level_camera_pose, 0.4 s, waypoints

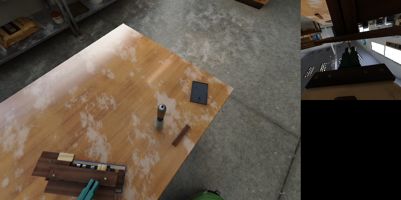R -181 522 -31, 43 10 90, -90 -1 43, 6. Base. Head -24 62. Camera 718, 0 88 47, 100 0 0
R455630242543510590410499543006 B500500500 E500500

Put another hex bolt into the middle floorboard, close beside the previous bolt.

R455631242543510590410499543000
